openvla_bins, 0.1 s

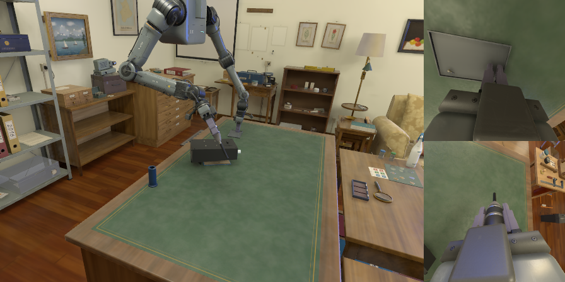R 17 -40 1178, 44 88 -19, -17 -13 -98, 37. L 206 -85 2075, -12 91 41, 27 -36 89, 10. Base. Camera 750, 5 -92 -40

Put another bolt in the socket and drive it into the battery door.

128 128 128 128 128 128 74 128 128 128 128 128 128 0 128 128 128
